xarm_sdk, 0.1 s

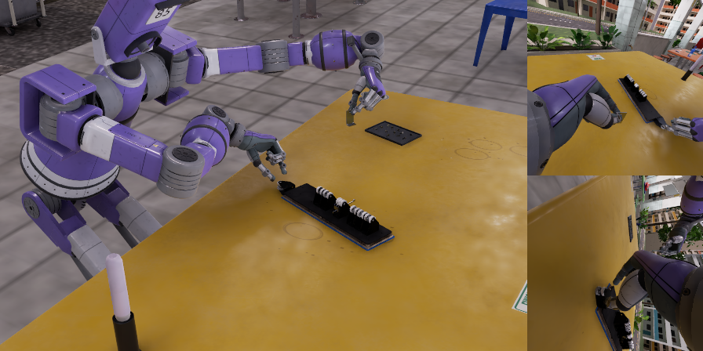R 415 208 46, 69 -13 -71, 19 98 0, 17, tips 15 24 125, 15 70 125, 6 43 74, -10 40 66. L 523 439 162, -30 -64 -70, -91 42 0, 0, tips 16 -41 123, 17 -53 124, 7 -45 63, -11 -43 56. Base. Camera 1268 -1135 905, -49 73 -48, 84 54 -3
right.set_servo_cartesian([415.3, 208.4, 45.9, 179.8, 44.9, 169.1])
right.set_gripper_position(151)
right.move_thumb(15.2, 24.5, 124.7)
right.move_index(15.0, 69.7, 125.2)
right.move_middle(6.4, 43.4, 74.0)
right.move_ring(-9.9, 40.2, 65.7)
left.set_servo_cartesian([522.8, 438.7, 162.4, 179.8, -45.2, -114.8])
left.set_gripper_position(0)
left.move_thumb(16.1, -41.4, 123.2)
left.move_index(17.0, -53.0, 124.2)
left.move_middle(6.7, -44.9, 62.5)
left.move_ring(-10.7, -42.9, 56.0)
base.move(0.0, 0.0, 0.0)

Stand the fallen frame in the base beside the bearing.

right.set_servo_cartesian([417.7, 207.2, 32.8, 179.6, 45.0, 169.0])
right.set_gripper_position(147)
right.move_thumb(15.4, 24.7, 124.7)
right.move_index(14.9, 69.4, 125.1)
right.move_middle(6.4, 43.5, 73.9)
right.move_ring(-9.9, 40.2, 65.8)
left.set_servo_cartesian([522.8, 438.8, 162.2, 179.8, -45.2, -114.8])
left.move_thumb(18.0, -48.3, 121.1)
left.move_index(18.1, -46.1, 121.6)
left.move_middle(6.7, -44.4, 63.2)
left.move_ring(-10.7, -43.0, 56.0)
